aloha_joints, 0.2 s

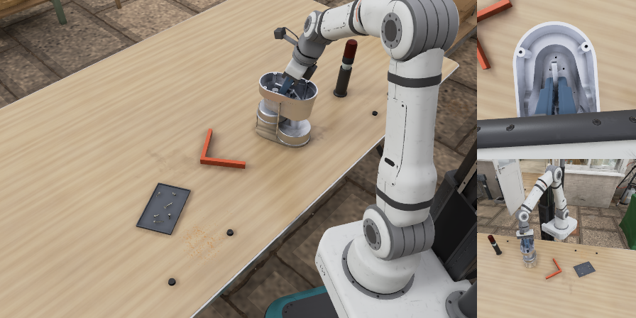R joints 90 16 110 22 44 -63, 116 -516 929, 25 -22 -94, -65 -76 0, 5. Torso joints 380. Base. Camera 508 372 1679, -19 -65 -74, -96 27 1
[1.570, 0.278, 1.914, 0.383, 0.767, -1.107, 0.04, 0.380, 0.000, 0.000, 0.000]

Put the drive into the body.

[1.569, 0.285, 1.921, 0.387, 0.754, -1.112, 0.00, 0.380, 0.000, 0.000, 0.000]
